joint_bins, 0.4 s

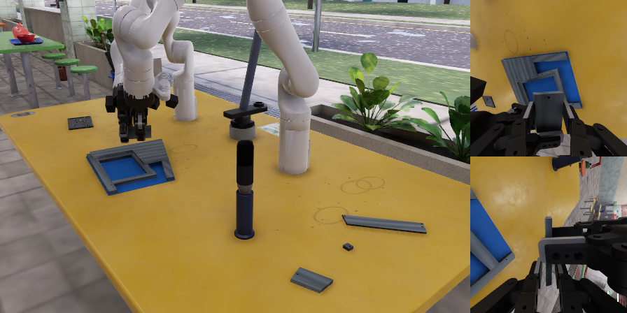R joints 43 38 10 113 -133 34 -122, 520 133 167, 41 71 -57, 28 50 82, 20. L joints 10 32 11 95 -35 68 -136, 485 166 182, -16 -44 -88, 42 78 -47, 43. Camera 914 1144 536, -56 -73 -39, -79 61 0

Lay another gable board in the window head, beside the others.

122 114 127 141 136 129 127 60 128 128 128 128 128 128 128 112
